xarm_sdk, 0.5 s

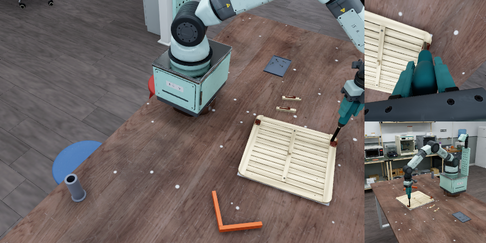R 568 78 175, 0 -1 -100, 78 63 -1, 34. Camera 485 -836 903, -37 57 -73, 84 54 0
arm.set_servo_cartesian([567.9, 77.9, 175.1, -179.6, 0.6, 129.1])
arm.set_gripper_position(311)

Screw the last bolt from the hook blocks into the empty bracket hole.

arm.set_servo_cartesian([567.4, 77.6, 186.9, -179.9, 0.6, 131.1])
arm.set_gripper_position(0)
